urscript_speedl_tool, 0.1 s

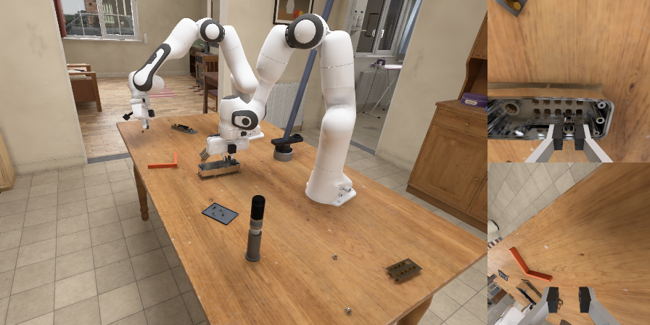R -487 524 1393, 23 89 -39, 1 40 92, 23. L -40 559 1145, -1 100 2, 88 0 48, 12. Camera 630, 3 45 89, 100 -6 0

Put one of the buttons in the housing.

speedl(in_tool([0.123, 0.182, -0.037, -0.43, 0.17, -0.46]), a=5) # right
rq_move(182) # right
speedl(in_tool([0.000, 0.002, 0.004, 0.00, 0.00, 0.00]), a=5) # left
rq_move(255) # left
